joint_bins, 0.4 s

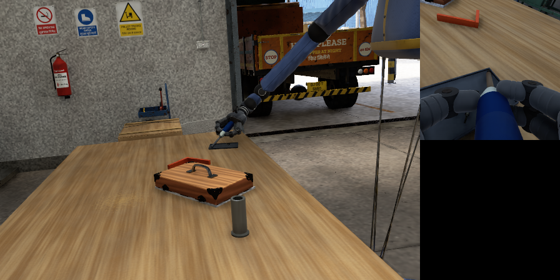R joints 43 64 -86 68 0 40 135, 788 -542 816, 54 70 -47, 83 -53 16, 18, tips 0 -21 157, 15 16 159, -15 22 159. Torso joints 900. Base. Camera 542 1303 1222, 16 -96 -23, -99 -15 -8

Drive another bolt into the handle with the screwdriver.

128 127 128 128 128 128 128 5 128 128 128 128 128 128 128 128 128 128 128 128 128
